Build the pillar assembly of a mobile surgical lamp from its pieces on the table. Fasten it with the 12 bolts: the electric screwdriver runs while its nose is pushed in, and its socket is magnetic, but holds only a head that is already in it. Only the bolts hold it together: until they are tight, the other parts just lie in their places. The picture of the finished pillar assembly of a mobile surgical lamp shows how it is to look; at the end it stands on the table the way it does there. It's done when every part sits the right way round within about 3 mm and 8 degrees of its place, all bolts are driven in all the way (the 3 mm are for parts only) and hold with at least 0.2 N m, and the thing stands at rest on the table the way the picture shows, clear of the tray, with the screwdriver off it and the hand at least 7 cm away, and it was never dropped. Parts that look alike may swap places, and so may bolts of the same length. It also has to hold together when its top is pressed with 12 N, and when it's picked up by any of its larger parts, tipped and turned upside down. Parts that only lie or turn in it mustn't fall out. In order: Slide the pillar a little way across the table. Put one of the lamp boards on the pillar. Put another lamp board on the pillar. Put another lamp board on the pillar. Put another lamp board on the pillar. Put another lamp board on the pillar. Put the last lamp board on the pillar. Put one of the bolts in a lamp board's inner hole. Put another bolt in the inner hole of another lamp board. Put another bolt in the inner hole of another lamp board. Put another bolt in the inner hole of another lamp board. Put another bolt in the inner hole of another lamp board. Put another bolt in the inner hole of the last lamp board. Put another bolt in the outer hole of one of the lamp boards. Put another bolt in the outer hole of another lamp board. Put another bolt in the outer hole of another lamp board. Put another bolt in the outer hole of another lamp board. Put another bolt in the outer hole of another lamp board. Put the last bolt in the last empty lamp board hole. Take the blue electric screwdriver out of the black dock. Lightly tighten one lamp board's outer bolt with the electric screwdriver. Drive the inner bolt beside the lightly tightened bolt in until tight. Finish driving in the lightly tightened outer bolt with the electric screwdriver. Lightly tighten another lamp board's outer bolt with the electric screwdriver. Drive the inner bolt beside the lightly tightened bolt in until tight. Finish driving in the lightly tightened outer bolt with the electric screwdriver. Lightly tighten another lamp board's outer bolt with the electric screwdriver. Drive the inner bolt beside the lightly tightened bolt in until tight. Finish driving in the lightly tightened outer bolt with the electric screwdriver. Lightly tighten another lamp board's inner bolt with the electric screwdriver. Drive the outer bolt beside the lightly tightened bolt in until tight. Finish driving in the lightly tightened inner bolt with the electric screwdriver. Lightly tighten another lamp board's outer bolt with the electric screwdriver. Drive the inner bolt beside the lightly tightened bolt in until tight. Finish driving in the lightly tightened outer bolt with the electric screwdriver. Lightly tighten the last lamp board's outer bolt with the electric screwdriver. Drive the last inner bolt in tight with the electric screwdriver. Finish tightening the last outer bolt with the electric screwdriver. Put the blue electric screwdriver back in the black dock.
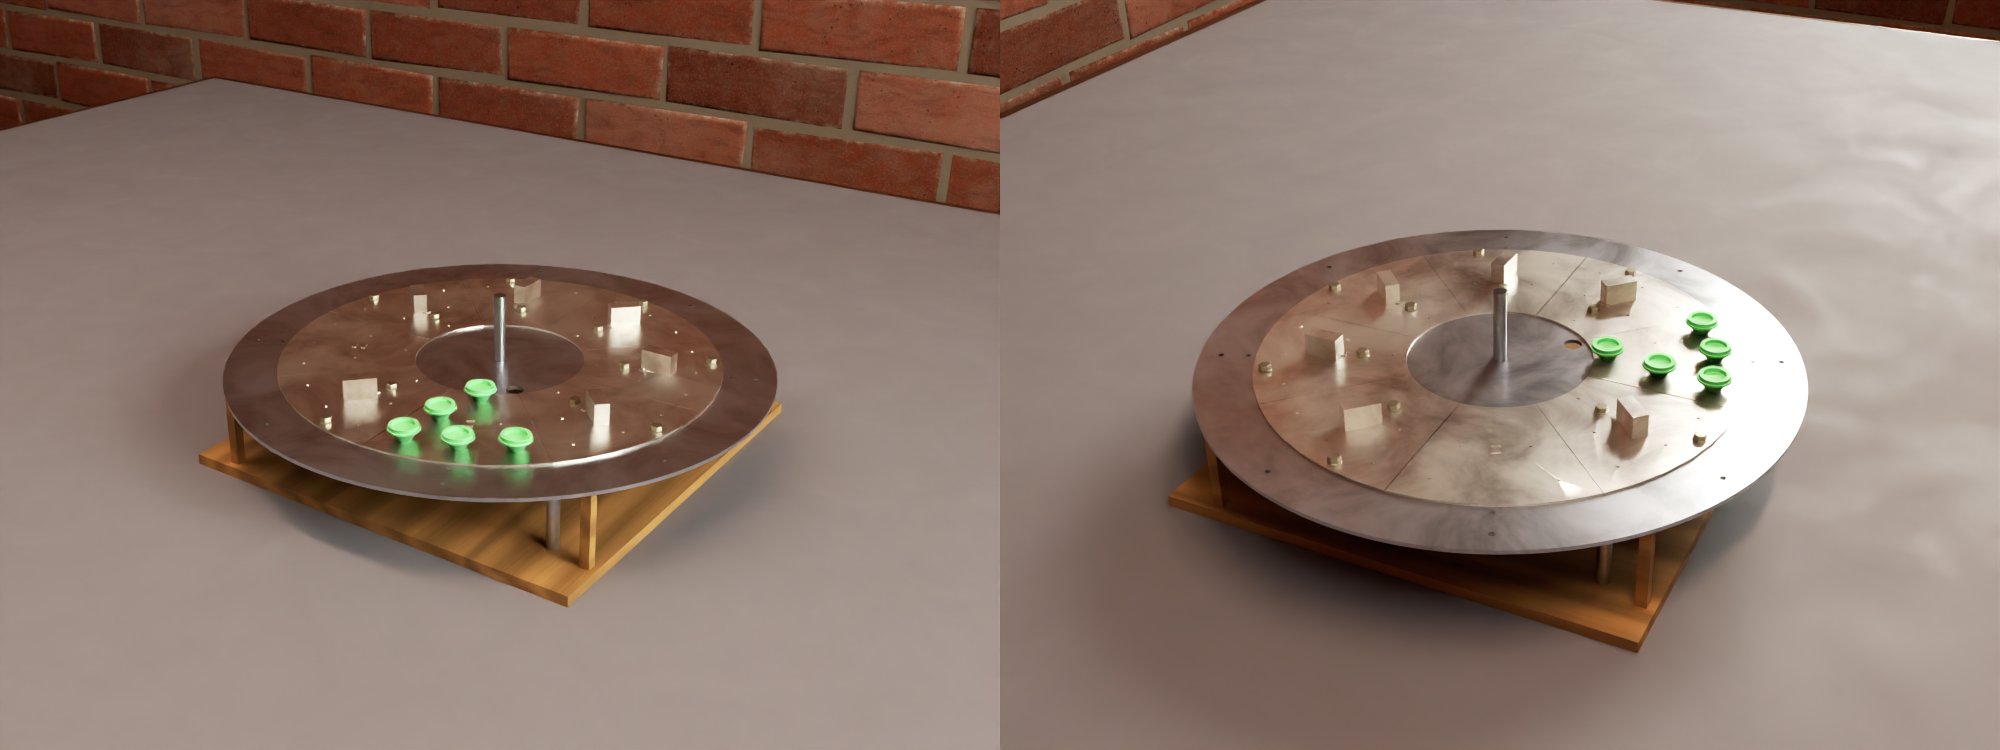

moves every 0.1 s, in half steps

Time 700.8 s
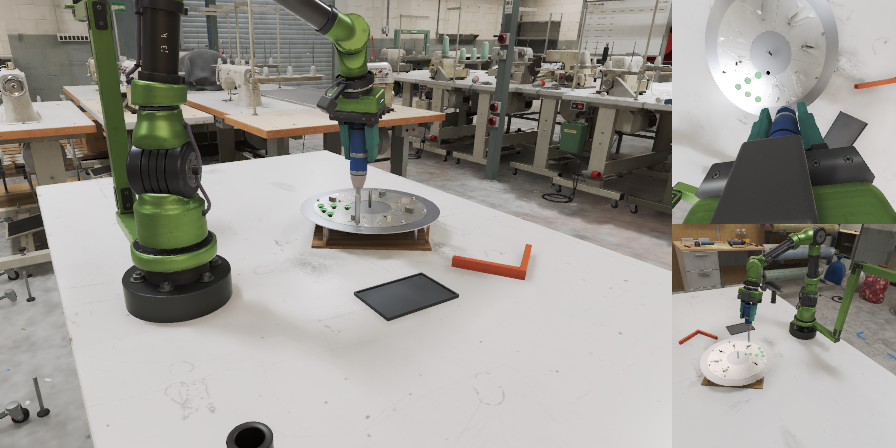C520 R516550486511596526592500460038e446465436

hold
hold
hold
hold
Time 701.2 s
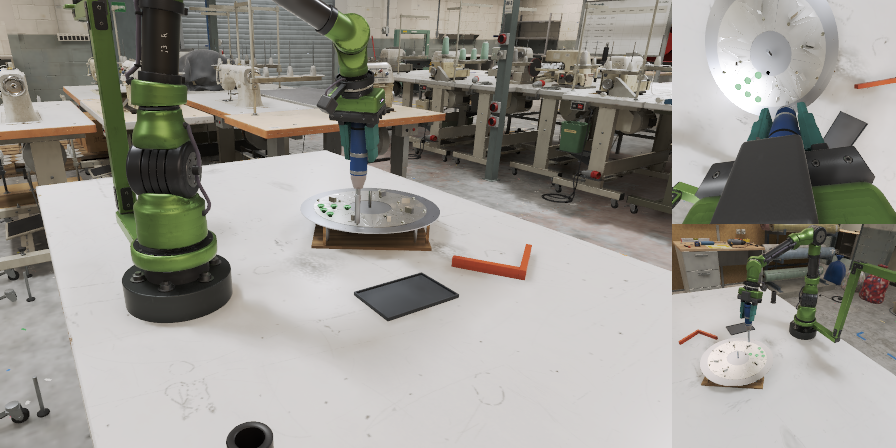C520 R516550486511596526592500460038e446465436

hold
hold
hold
hold
hold
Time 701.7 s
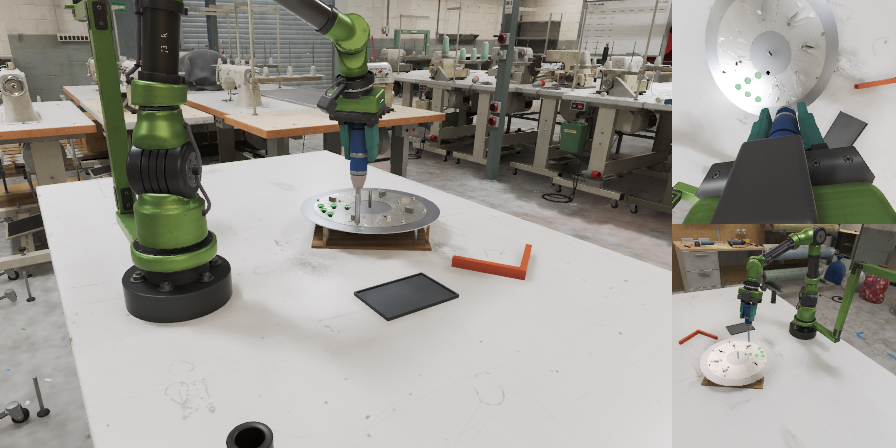C520 R516550486511596526592500460038e446465436

hold
hold
R499500498
hold
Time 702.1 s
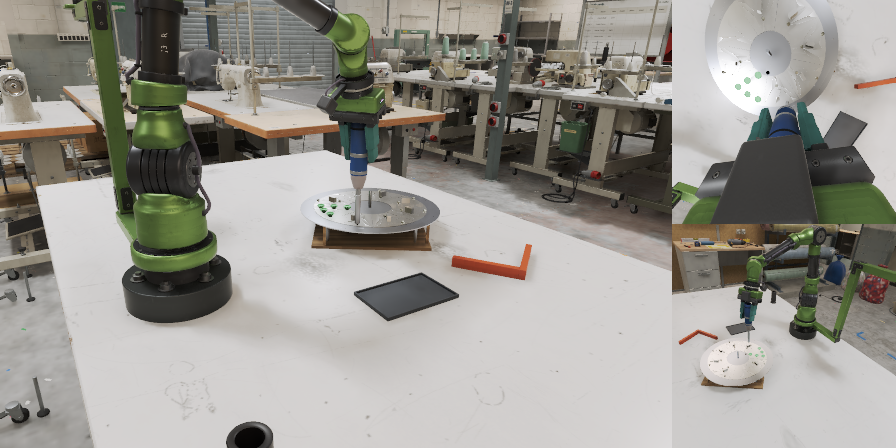C520 R516550486511596526592500460038e446465436

R500502500498500501500
R500506500
R500508500
R499510498
